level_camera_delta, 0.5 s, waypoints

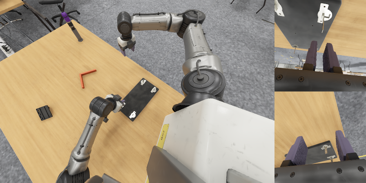R -63 471 481, 0 100 0, 80 0 60, 60. L -103 550 153, 31 87 38, -77 -1 64, 16. Base. Head -67 68. Camera 1410, 0 93 37, 100 0 0

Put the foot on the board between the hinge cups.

R500500500500500500500 L500458501500500500500 B500500500 E500499
